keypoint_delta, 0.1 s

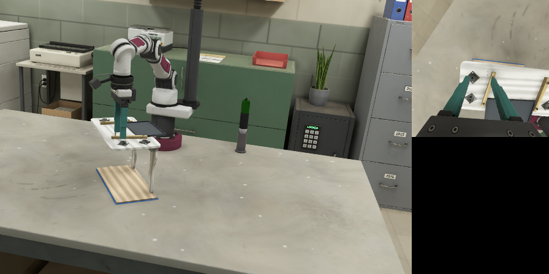R -222 444 1303, 0 100 1, -45 -1 89, 50. Camera 669, 3 32 95, 100 -9 0

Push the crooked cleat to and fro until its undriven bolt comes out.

R500500500514499473487499527
